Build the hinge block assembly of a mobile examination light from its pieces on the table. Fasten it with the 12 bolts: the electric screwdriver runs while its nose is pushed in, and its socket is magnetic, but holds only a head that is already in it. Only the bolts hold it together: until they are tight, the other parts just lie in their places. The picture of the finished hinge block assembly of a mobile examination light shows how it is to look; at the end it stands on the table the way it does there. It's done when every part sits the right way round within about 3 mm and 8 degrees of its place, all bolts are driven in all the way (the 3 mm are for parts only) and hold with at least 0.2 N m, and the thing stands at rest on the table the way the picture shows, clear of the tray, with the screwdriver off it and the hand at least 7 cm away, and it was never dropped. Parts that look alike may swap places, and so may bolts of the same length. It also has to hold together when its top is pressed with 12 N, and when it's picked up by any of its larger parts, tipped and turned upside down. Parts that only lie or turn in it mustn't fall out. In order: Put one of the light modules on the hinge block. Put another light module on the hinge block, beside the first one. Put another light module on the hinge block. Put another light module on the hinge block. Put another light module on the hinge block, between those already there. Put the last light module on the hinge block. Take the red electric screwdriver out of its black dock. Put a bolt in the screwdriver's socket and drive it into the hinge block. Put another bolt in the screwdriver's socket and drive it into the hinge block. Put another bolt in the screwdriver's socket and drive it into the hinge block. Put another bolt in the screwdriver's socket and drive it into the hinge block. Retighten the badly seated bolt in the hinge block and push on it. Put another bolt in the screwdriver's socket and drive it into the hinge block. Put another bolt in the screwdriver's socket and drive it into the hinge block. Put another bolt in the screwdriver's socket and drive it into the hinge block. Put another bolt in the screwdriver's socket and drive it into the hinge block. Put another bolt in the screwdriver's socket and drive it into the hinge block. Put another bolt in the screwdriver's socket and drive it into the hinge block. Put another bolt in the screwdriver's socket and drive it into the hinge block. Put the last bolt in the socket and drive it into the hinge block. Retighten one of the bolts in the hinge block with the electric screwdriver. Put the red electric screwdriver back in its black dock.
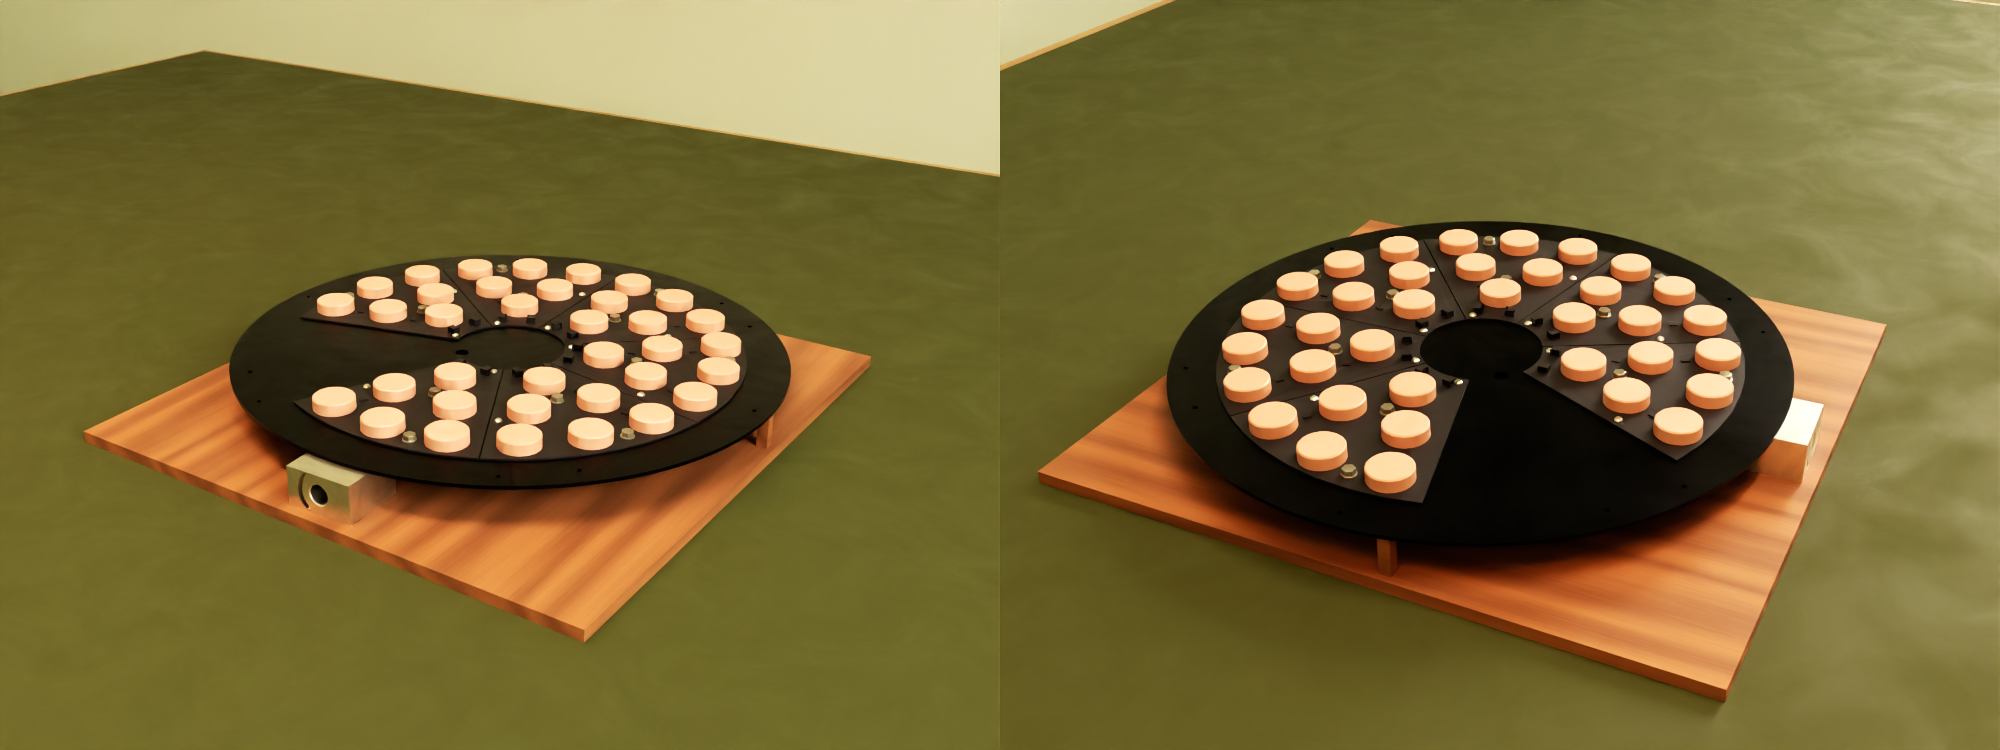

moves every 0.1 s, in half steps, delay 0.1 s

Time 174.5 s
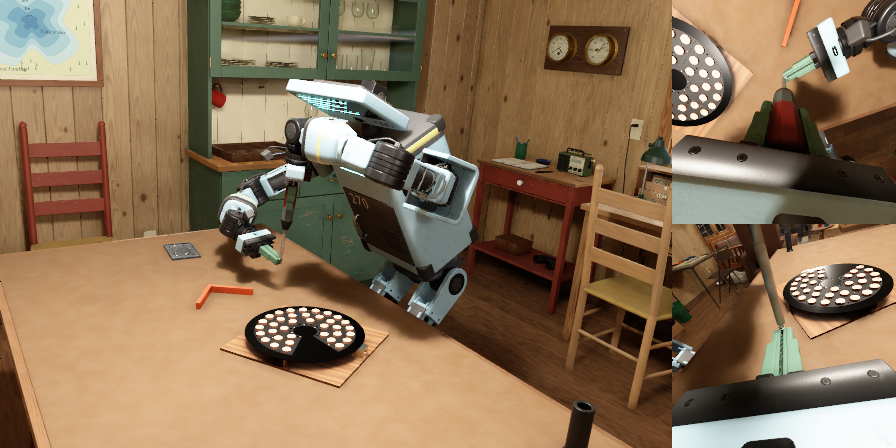C517 R467661660570528434432500427002e435639773 L472619654487599511497488599032e532573593

L498500501503500500500
L497500503
R500498500 L495498504500500500500
L497498505500502500500
L497500503498516501500
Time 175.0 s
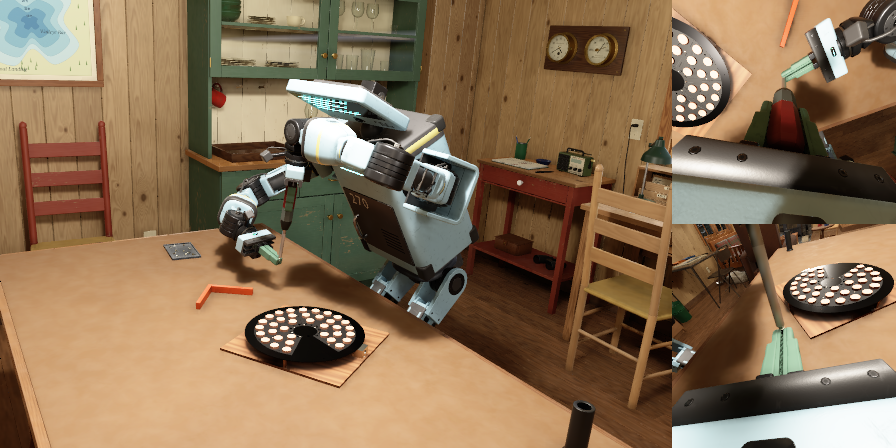C517 R467661660570528434432500427002e435639773 L471619655487598512497488599032e531574593

L498500501495534504500
L500500500495550507500
L501502502494562508500
L501500502494566508500
L500500500492566507500
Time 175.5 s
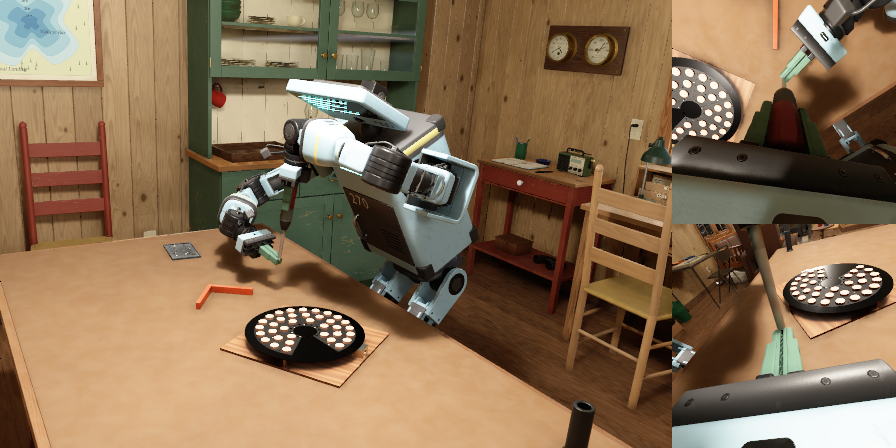C517 R467661660570528434432500427001e435639773 L471619655487599512539494592032e530577593

L500500500492566507500e499508498
L500500500492566509500
L501500502494560508500
L501498502494550505500
L500500500497530503500
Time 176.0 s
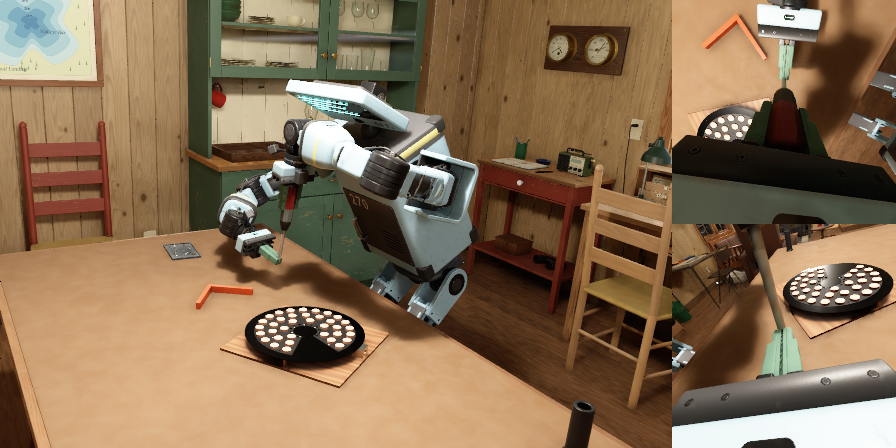C517 R467661660570528434432500427001e435640773 L471619655487598512584504554032e529580593

hold
L500500500500502500500
hold
hold
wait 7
R500498500500500500514
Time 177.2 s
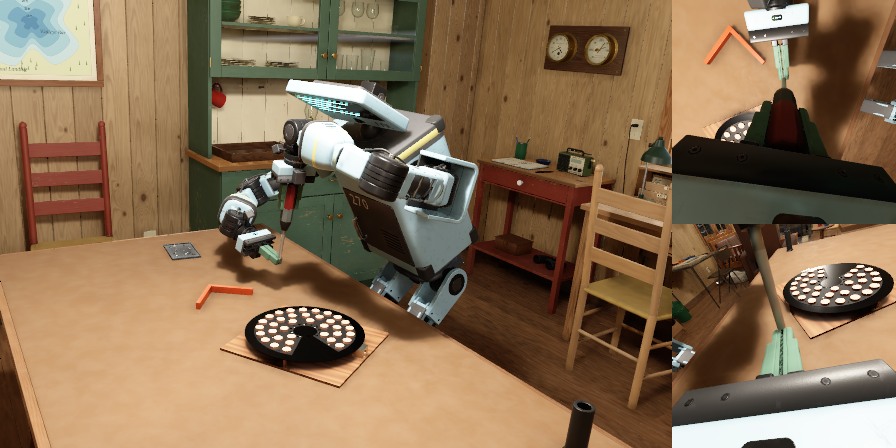C517 R467661660570528434432500427002e435640773 L471620655487598512588506546032e529580592

R500498500500500500507
hold
L503494500
L503490500
R500502500 L503482497
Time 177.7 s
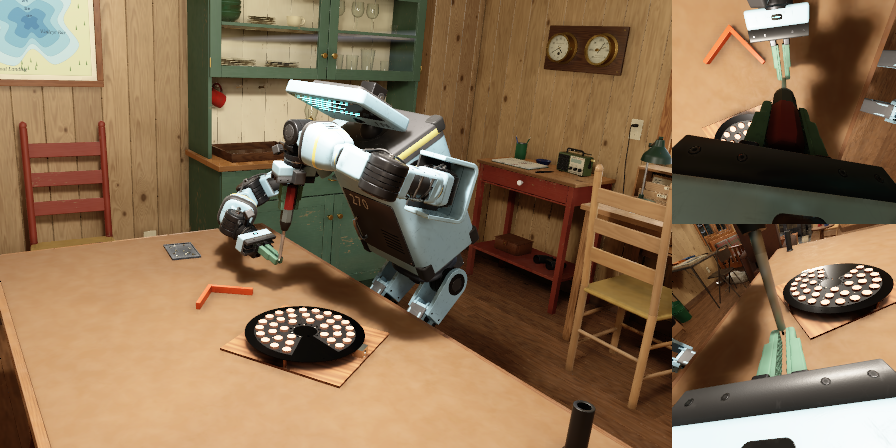C517 R467661660570528434432500427007e435639773 L472619655487598512588506546032e529580592

L503476497
R495502504504502499500 L503478497
R488502511512504495500 L502484499
R474504522525508492500 L503492492500498500500
R461506534536512487500 L508498482500496500500
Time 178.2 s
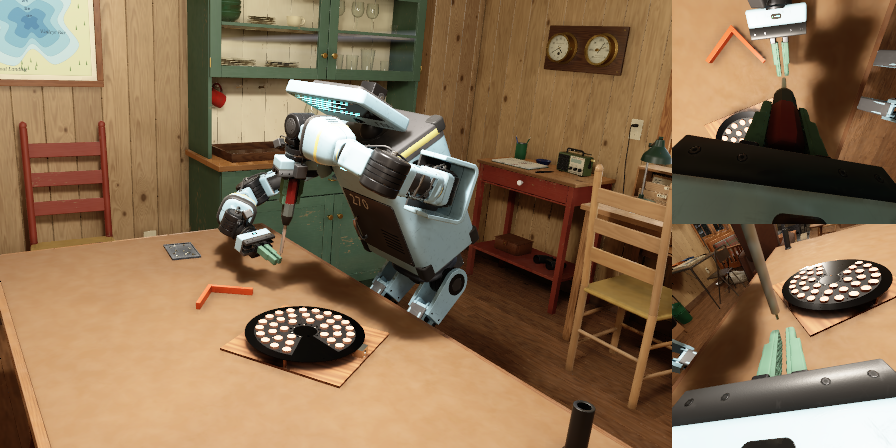C517 R465661661569531435430507429007e433637775 L472615655488598512588506547032e530578592

R447508543548518485500 L518504463500492497500e531500481
R438510551556524483500 L527508442499486496500
R432510556558528481500 L535512424498482494500
R431510558558530481500 L541516414499480493500
R431510558559534483500e490442525 L543518409499478493500
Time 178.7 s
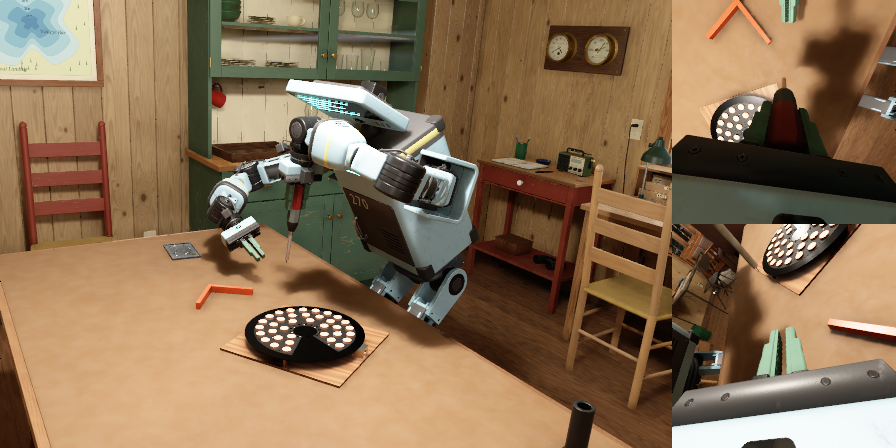C517 R449664675563550440422548459007e429623783 L479618640490599510582503557032e543581584

R434510558558536484500 L545518405496476493500
R432510559556540485500 L545518405496476493500
R432512559555542487500 L542518408496478493500
R432508559552544489500 L540518406498478494500e568512486
R432508559550546491500 L542516405498478494500
